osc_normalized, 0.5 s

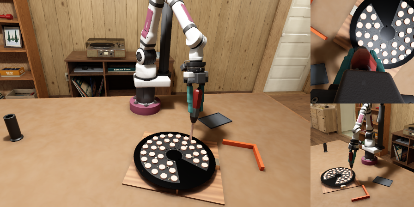R 342 148 176, 27 3 -96, 15 -99 1, 32. Camera 951 -117 520, -88 16 -46, 16 99 4

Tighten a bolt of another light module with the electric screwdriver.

[0.000, 0.000, 0.000, 0.000, 0.000, 0.000, 0.50]
